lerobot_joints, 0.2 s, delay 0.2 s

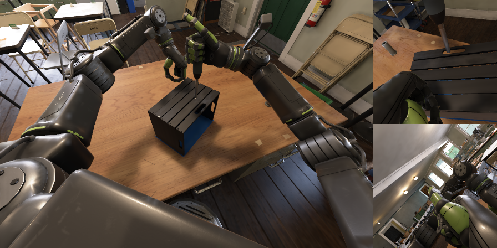R joints 69 6 -57 70 146 -54 13, 437 168 432, -80 59 11, 60 79 13, 0, tips 64 95 80, 22 35 62, 5 32 57, -11 29 54, -28 42 70. L joints 83 34 -66 52 103 -101 -54, 545 250 232, -28 13 -95, -15 97 18, 0, tips 17 -38 106, 19 -51 108, 6 -44 67, -10 -41 60, -21 -40 55. Torso joints 408. Base. Camera 94 27 608, 55 20 -81, 35 -94 0
{"right_j1.pos": 68.7, "right_j2.pos": 6.3, "right_j3.pos": -57.1, "right_j4.pos": 69.7, "right_j5.pos": 146.3, "right_j6.pos": -53.7, "right_j7.pos": 13.4, "right_grip.pos": 0, "right_thumb_x.pos": 64.4, "right_thumb_y.pos": 95.0, "right_thumb_z.pos": 80.0, "right_index_x.pos": 21.7, "right_index_y.pos": 34.8, "right_index_z.pos": 62.5, "right_middle_x.pos": 5.5, "right_middle_y.pos": 32.0, "right_middle_z.pos": 57.2, "right_ring_x.pos": -11.3, "right_ring_y.pos": 29.2, "right_ring_z.pos": 53.6, "right_little_x.pos": -28.3, "right_little_y.pos": 42.2, "right_little_z.pos": 69.7, "left_j1.pos": 82.9, "left_j2.pos": 34.2, "left_j3.pos": -65.9, "left_j4.pos": 52.2, "left_j5.pos": 102.9, "left_j6.pos": -100.7, "left_j7.pos": -54.1, "left_grip.pos": 0, "left_thumb_x.pos": 17.5, "left_thumb_y.pos": -38.4, "left_thumb_z.pos": 105.7, "left_index_x.pos": 19.2, "left_index_y.pos": -51.1, "left_index_z.pos": 107.5, "left_middle_x.pos": 6.3, "left_middle_y.pos": -43.7, "left_middle_z.pos": 67.3, "left_ring_x.pos": -9.8, "left_ring_y.pos": -41.1, "left_ring_z.pos": 60.3, "left_little_x.pos": -21.1, "left_little_y.pos": -40.2, "left_little_z.pos": 54.6, "t1.pos": 408.5, "forward.pos": 0.0, "left.pos": 0.0, "turn_left.pos": 0.0}

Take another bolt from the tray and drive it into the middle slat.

{"right_j1.pos": 68.9, "right_j2.pos": 6.4, "right_j3.pos": -57.3, "right_j4.pos": 69.8, "right_j5.pos": 146.1, "right_j6.pos": -53.7, "right_j7.pos": 13.6, "right_grip.pos": 0, "right_thumb_x.pos": 63.9, "right_thumb_y.pos": 95.2, "right_thumb_z.pos": 80.0, "right_index_x.pos": 21.7, "right_index_y.pos": 35.7, "right_index_z.pos": 61.7, "right_middle_x.pos": 5.4, "right_middle_y.pos": 35.3, "right_middle_z.pos": 56.1, "right_ring_x.pos": -11.5, "right_ring_y.pos": 31.8, "right_ring_z.pos": 51.0, "right_little_x.pos": -28.3, "right_little_y.pos": 42.2, "right_little_z.pos": 68.5, "left_j1.pos": 81.6, "left_j2.pos": 27.4, "left_j3.pos": -62.2, "left_j4.pos": 49.4, "left_j5.pos": 104.2, "left_j6.pos": -99.5, "left_j7.pos": -73.2, "left_grip.pos": 0, "left_thumb_x.pos": 17.5, "left_thumb_y.pos": -40.3, "left_thumb_z.pos": 104.8, "left_index_x.pos": 19.2, "left_index_y.pos": -48.1, "left_index_z.pos": 106.5, "left_middle_x.pos": 6.3, "left_middle_y.pos": -43.7, "left_middle_z.pos": 67.2, "left_ring_x.pos": -9.9, "left_ring_y.pos": -40.7, "left_ring_z.pos": 60.4, "left_little_x.pos": -20.7, "left_little_y.pos": -39.9, "left_little_z.pos": 54.9, "t1.pos": 408.5, "forward.pos": 0.1, "left.pos": -0.1, "turn_left.pos": 0.0}
